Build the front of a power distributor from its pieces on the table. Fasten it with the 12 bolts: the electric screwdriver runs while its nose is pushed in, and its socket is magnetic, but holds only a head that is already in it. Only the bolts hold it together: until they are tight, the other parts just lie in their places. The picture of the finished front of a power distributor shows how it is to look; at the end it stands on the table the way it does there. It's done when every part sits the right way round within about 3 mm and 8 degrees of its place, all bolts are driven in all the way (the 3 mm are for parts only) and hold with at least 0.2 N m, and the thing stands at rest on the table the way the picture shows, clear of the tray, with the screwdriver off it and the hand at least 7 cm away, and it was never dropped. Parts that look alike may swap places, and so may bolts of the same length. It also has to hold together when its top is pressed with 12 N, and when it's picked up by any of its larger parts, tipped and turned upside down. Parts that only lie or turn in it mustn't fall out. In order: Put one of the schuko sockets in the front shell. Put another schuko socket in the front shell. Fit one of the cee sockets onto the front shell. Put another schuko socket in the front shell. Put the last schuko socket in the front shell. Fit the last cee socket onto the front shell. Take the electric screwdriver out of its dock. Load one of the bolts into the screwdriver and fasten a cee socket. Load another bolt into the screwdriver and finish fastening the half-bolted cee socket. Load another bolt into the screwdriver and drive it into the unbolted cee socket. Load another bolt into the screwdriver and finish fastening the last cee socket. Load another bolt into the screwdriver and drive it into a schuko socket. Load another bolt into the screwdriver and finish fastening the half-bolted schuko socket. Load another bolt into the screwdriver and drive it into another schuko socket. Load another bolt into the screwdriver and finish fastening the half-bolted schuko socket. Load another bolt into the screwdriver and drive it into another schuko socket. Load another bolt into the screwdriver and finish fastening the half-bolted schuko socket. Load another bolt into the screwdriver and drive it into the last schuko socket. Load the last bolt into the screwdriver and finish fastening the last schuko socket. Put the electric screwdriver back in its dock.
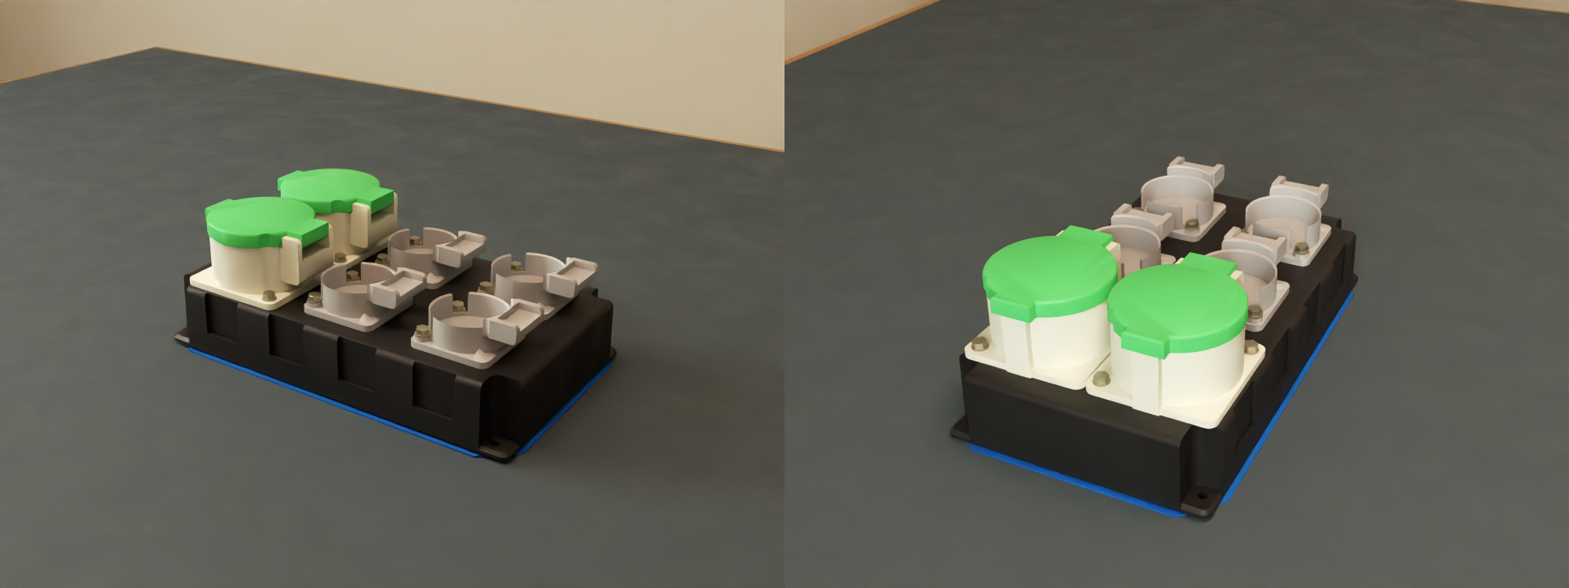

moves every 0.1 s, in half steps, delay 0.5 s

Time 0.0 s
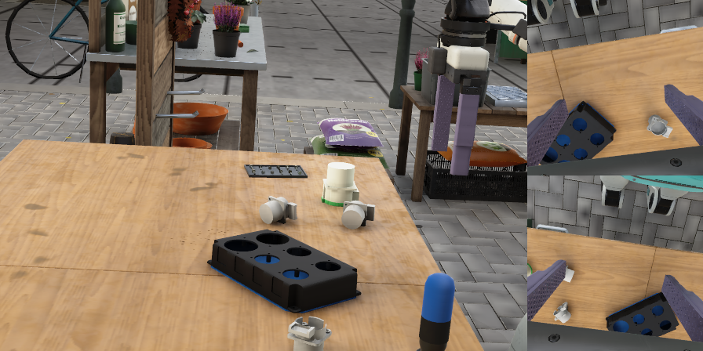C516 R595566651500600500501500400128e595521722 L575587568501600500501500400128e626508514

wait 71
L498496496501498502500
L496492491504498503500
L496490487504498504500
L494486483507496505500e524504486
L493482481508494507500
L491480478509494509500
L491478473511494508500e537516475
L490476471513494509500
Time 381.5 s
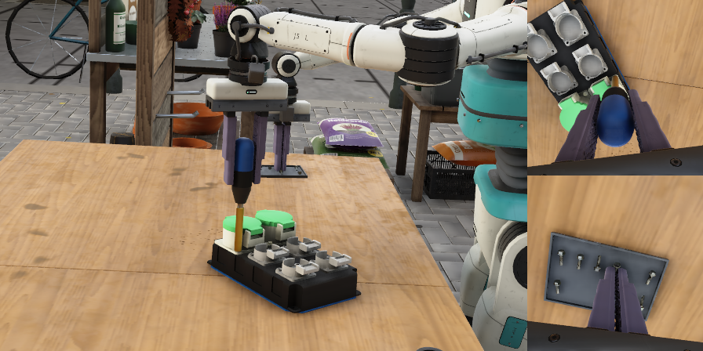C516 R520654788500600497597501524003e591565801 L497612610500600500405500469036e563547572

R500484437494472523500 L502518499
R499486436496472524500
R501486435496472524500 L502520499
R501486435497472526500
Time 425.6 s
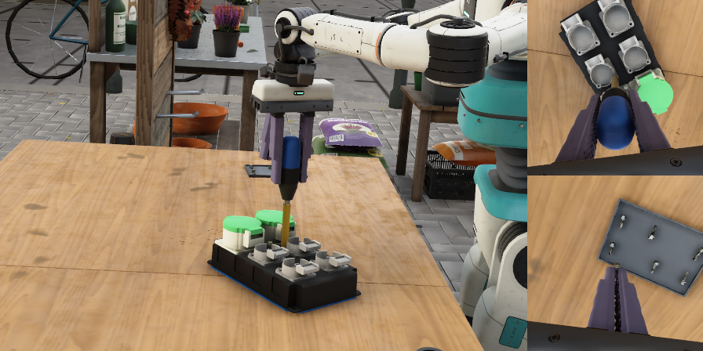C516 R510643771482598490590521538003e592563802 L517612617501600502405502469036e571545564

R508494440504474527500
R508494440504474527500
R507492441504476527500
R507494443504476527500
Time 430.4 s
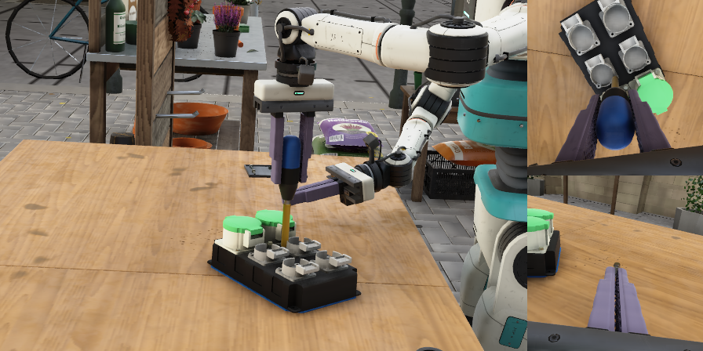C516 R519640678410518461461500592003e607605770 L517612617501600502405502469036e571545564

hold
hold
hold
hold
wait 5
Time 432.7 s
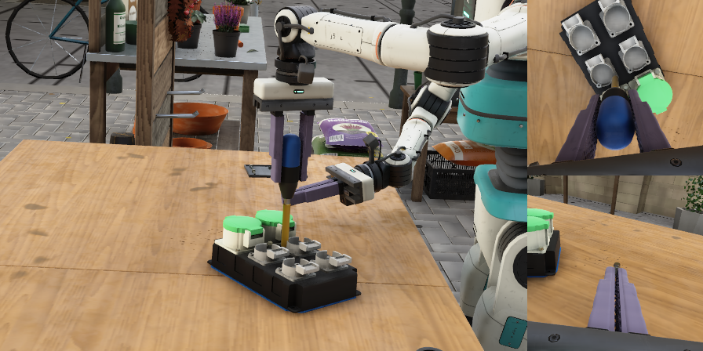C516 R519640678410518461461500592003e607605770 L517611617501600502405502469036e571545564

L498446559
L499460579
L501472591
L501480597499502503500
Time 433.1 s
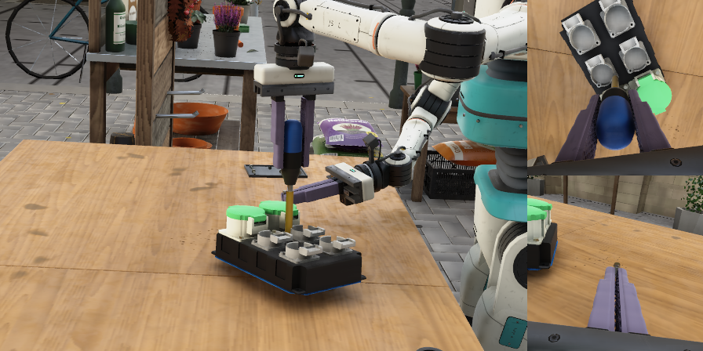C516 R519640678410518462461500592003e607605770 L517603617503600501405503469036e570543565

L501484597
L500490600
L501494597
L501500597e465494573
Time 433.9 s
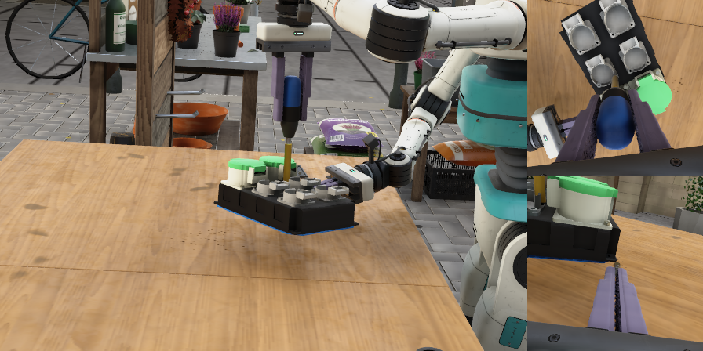C516 R518640678410518462461500592003e607605770 L517591650502600500405502469036e552540586

L506528562522500500500
L505528538
L507524523
hold
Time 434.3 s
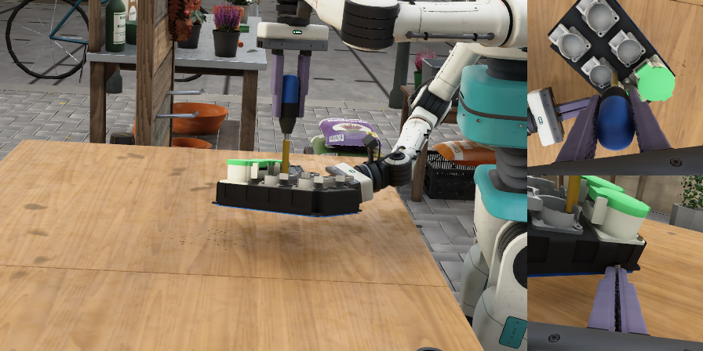C516 R518641681409521464463499593003e608605771 L517594669500600490405497469035e544539606

hold
L508514512
hold
hold
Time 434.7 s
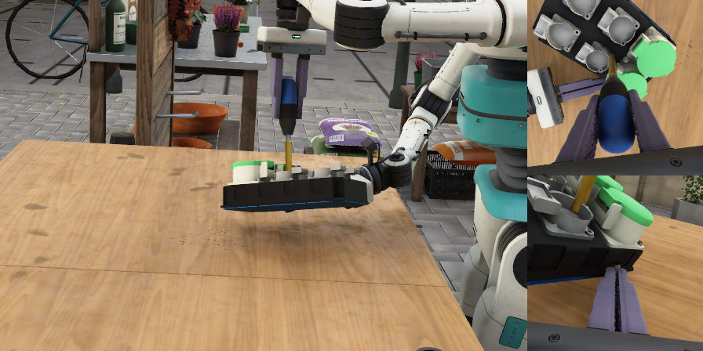C516 R519644681410524464463498593003e608604771 L517597679499600492405497469035e543541614

hold
hold
hold
hold
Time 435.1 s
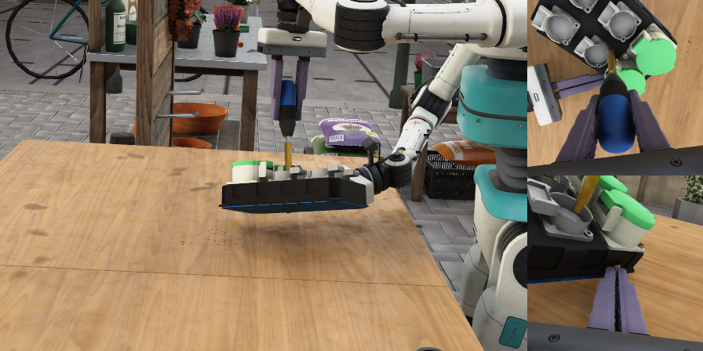C516 R519644681410524464462499593003e608604771 L516598680498600494405497469036e543541614

hold
hold
hold
hold
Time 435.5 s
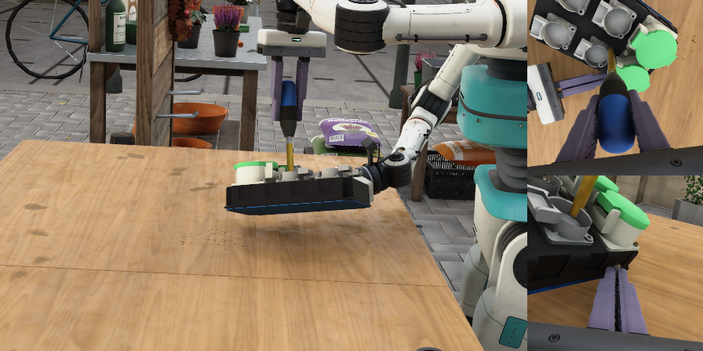C516 R519643681410523464462499593003e608604771 L517599680499600495405498469036e543542613

hold
hold
hold
hold
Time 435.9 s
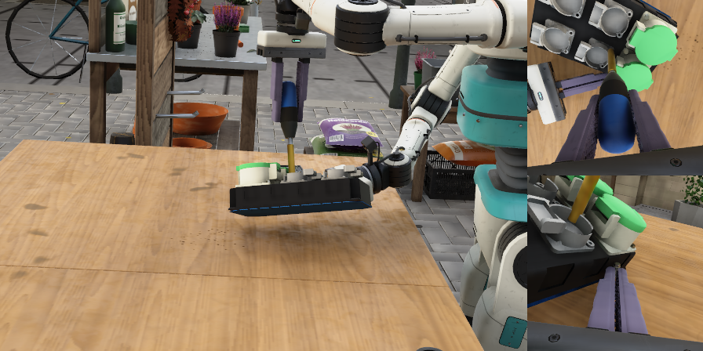C516 R519643681410522464462499593003e608604771 L517599680500600496405499469036e543542613

hold
hold
hold
hold
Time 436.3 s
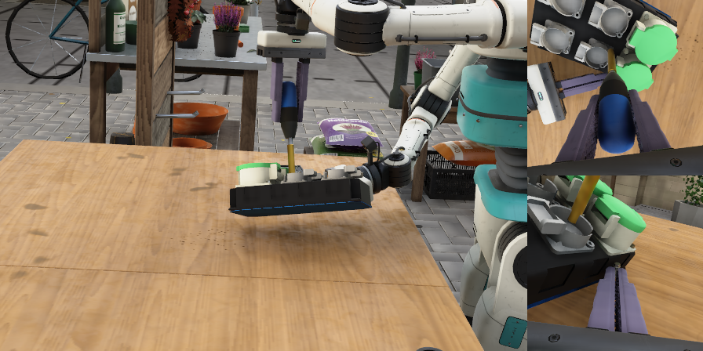C516 R519643681410522464462499593003e608604771 L517599680501600496405499469036e543542613

hold
hold
hold
hold
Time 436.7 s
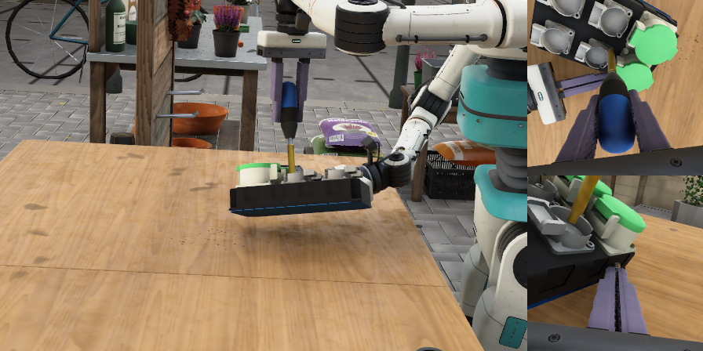C516 R519643681410522464462499593003e608604771 L517599680501600496405499469036e543542613

hold
hold
hold
hold
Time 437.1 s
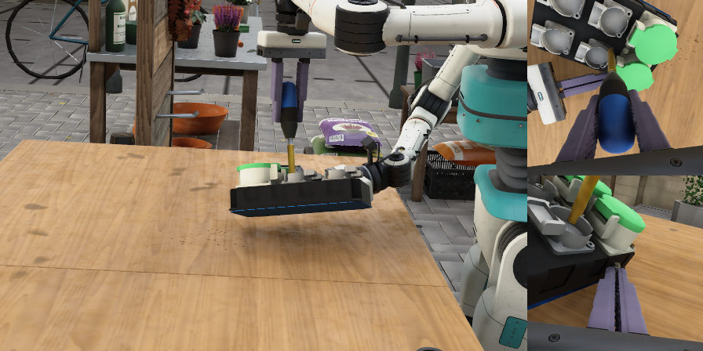C516 R519643681409522464462499593003e608604771 L517599680501600496405499469036e543542613

hold
hold
hold
hold
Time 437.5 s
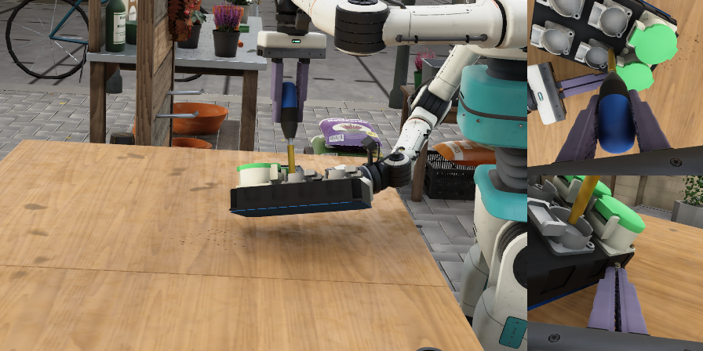C516 R519643681410522464462499593003e608604771 L517599680501600495405499469036e543542613

hold
hold
hold
hold
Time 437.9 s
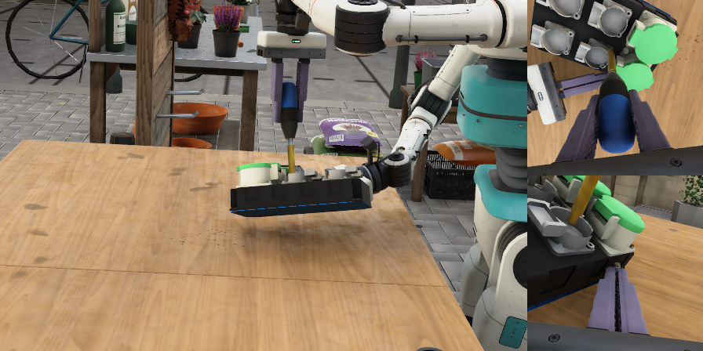C516 R519643681410522464462499593003e608604771 L517599680501600496405499469036e543542613

hold
hold
hold
hold
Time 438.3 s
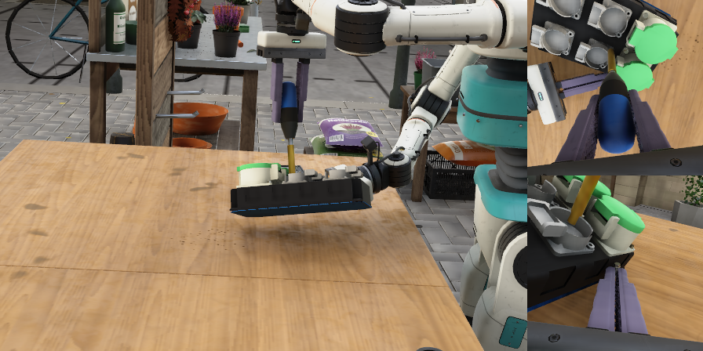C516 R518643680410522464462499593003e608604771 L517599680501600496405499469036e543542613

hold
hold
hold
hold
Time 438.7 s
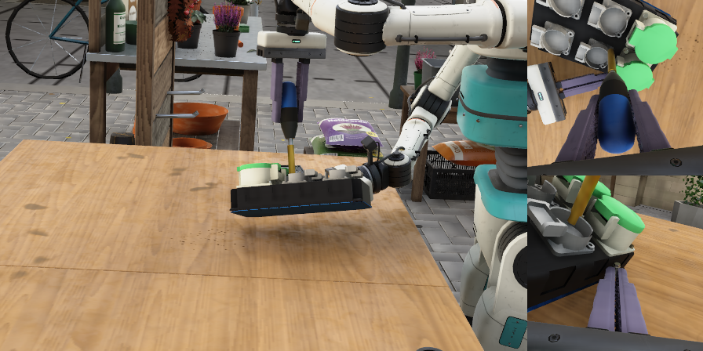C516 R518643681409522464462499593003e608604771 L517599680501600496405499469036e543542613

hold
hold
hold
hold
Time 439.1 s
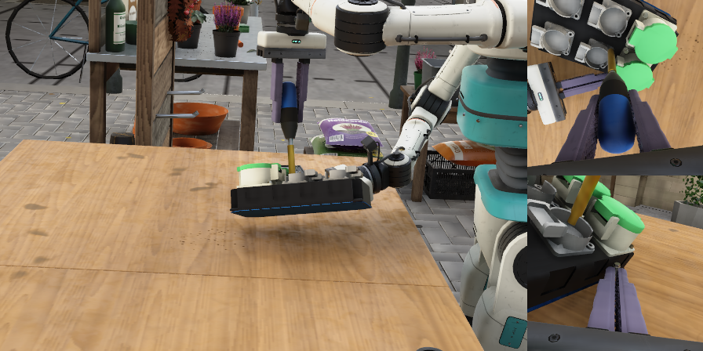C516 R518643680409522464462499593003e608604771 L517599680501600496405499469036e543542613

hold
hold
hold
hold
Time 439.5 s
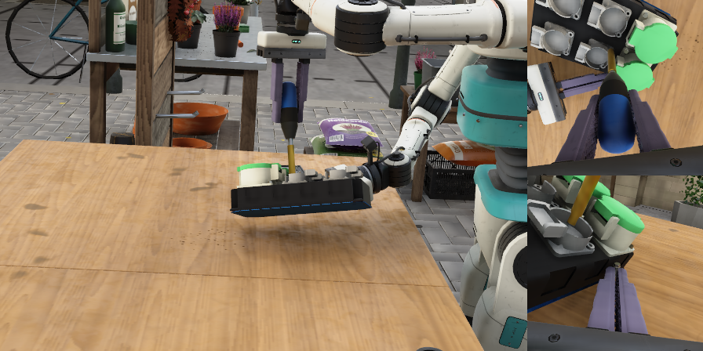C516 R518643680409522464462499593003e608604771 L517599680501600496405499469036e543542613

hold
hold
hold
hold
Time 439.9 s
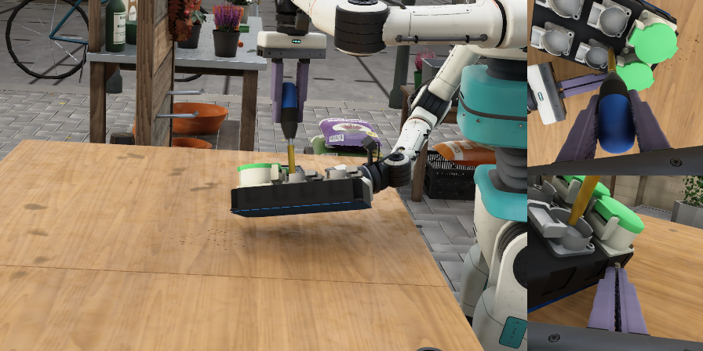C516 R518643680409522464462499593003e608604771 L517599680501600496405499469036e543542613

hold
hold
hold
hold
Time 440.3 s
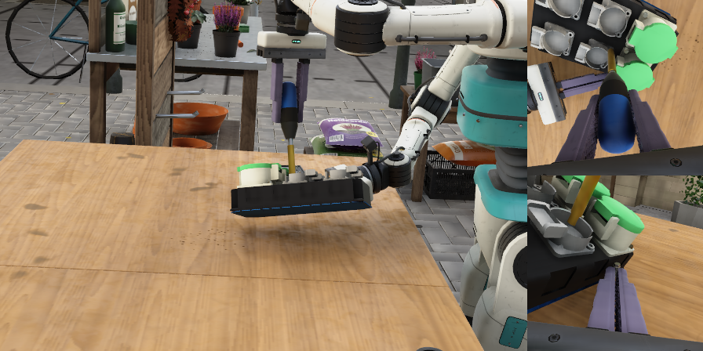C516 R518643680409522464462499593003e608604771 L517599680501600496405499469036e543542613

hold
hold
hold
hold
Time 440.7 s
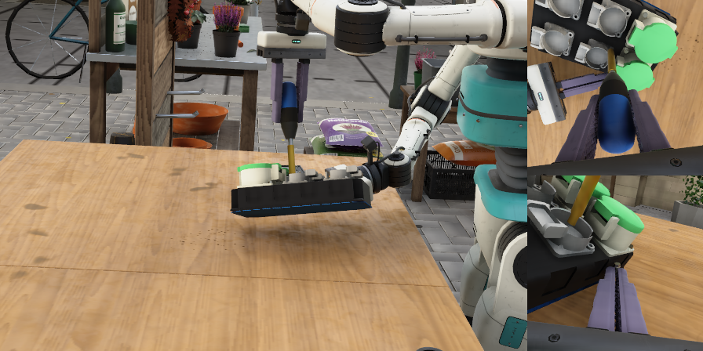C516 R518643680409522464462499593003e608604771 L517599680501600496405499469036e543542613

hold
hold
hold
hold
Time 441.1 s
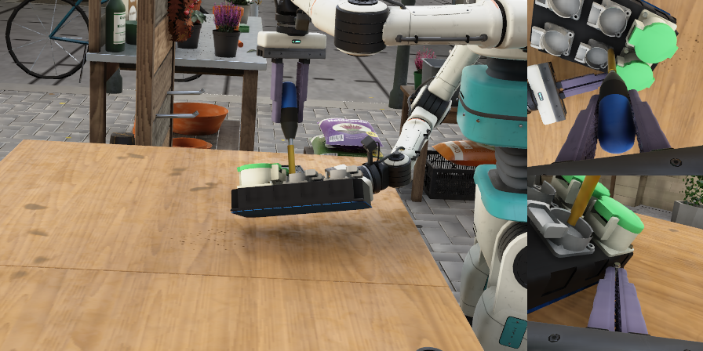C516 R518643680409522464462499593003e607604771 L517599680501600496405499469036e543542613

hold
hold
hold
hold
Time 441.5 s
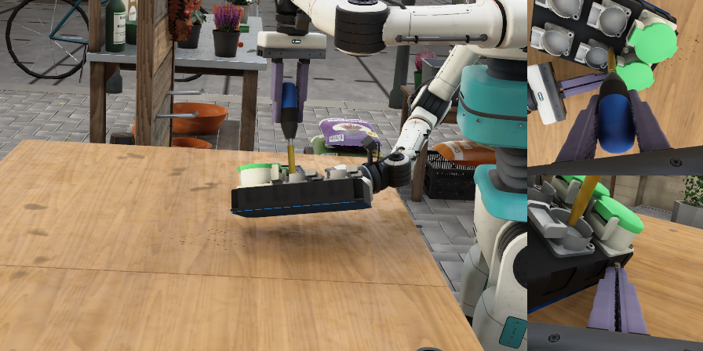C516 R518643680409522464462499593003e608604771 L517599680501600496405499469036e543542613

hold
hold
hold
hold
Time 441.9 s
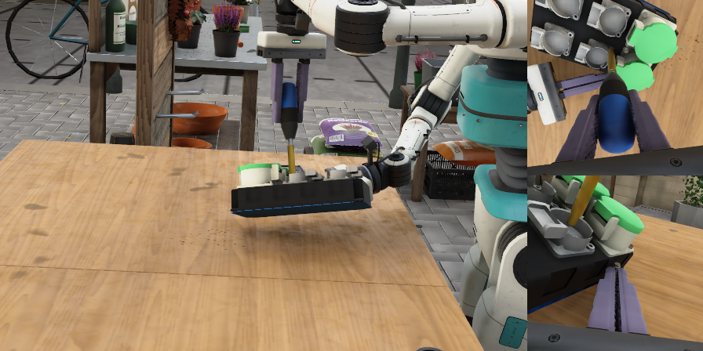C516 R518643680409522464462499593003e608604771 L517599680501600496405499469036e543542613

hold
hold
hold
hold
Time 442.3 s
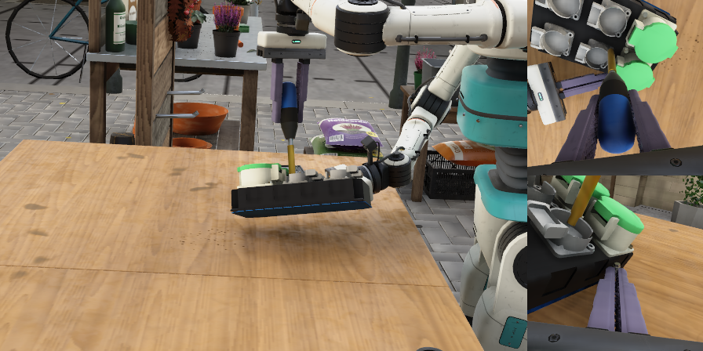C516 R518643680409522464462499593003e608604771 L517599680501600496405499469036e543542613

hold
hold
hold
hold
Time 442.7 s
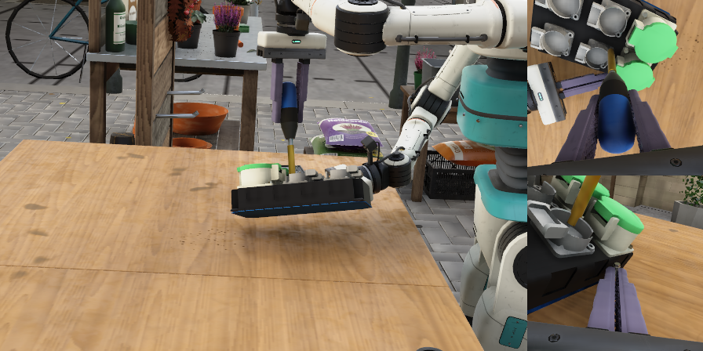C516 R518643680409522464462499593003e608604771 L517599680501600496405499469036e543542613

hold
hold
hold
hold
